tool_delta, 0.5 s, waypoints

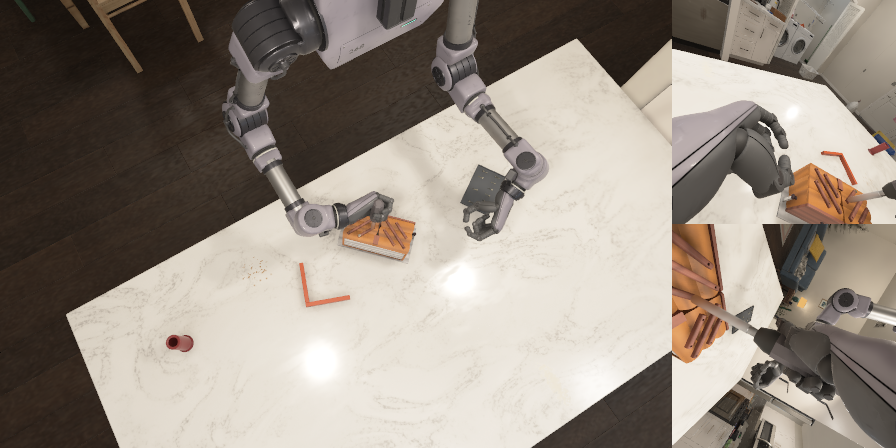R 146 1105 339, 88 24 -41, 41 6 91, 0, tips 63 97 78, 21 34 78, 5 29 63, -10 29 60, -27 40 72. L 334 1155 345, -88 46 -9, -22 -22 95, 1, tips 15 -35 109, 22 -58 110, 5 -44 74, -11 -40 66, -27 -38 59. Base. Camera 1358, 0 96 29, 100 0 0

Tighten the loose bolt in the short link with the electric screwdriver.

R503501500500499500500t502498502i500500496m500501496r500501497l500500498 L500500500500500500499t500500500i500500500m500500500r500500500l500500500
